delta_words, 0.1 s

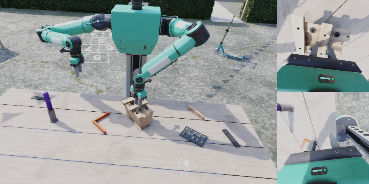R -366 649 1084, 0 100 0, 7 0 100, 45. L 27 766 918, 0 100 1, 57 1 -82, 29. Base. Camera 1659, 2 59 81, 100 -4 0

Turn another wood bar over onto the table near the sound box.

R right 0 L down 5 close 29
